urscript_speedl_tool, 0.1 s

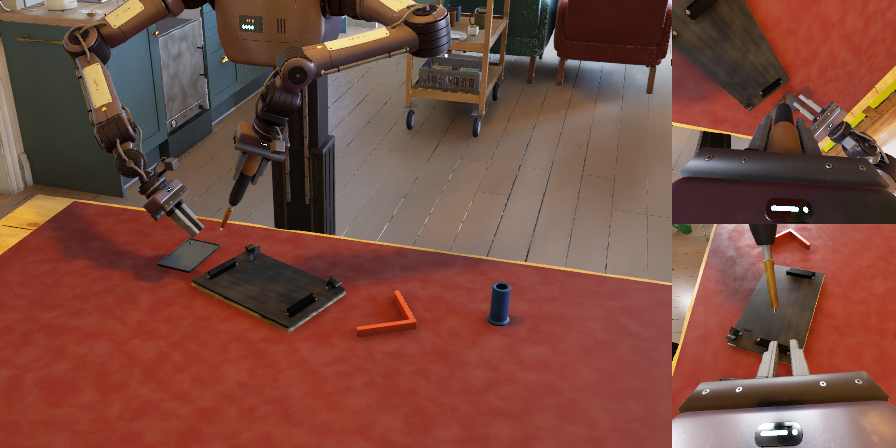R -333 865 1646, 67 72 -20, -29 0 -96, 16. L -204 718 1614, -42 90 13, -89 -38 -24, 34. Base. Camera 1007, 0 46 89, 100 1 0

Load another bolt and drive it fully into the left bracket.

speedl(in_tool([-0.094, -0.033, 0.020, 0.11, -0.10, -0.14]), a=5) # right
rq_move(254) # right
speedl(in_tool([-0.154, -0.044, 0.099, 0.50, 0.24, 0.73]), a=5) # left
rq_move(255) # left
set_base([0.000, 0.000, 0.00])
